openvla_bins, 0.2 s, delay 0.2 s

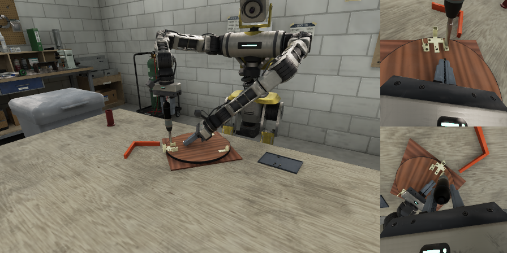R -92 -66 963, 4 92 40, -89 -15 44, 30. L -16 73 1022, -76 59 27, 5 -36 93, 2. Base. Camera 481, -4 -93 -37

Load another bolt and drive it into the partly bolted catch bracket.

128 125 127 128 128 128 68 128 128 128 128 128 128 0 128 128 128
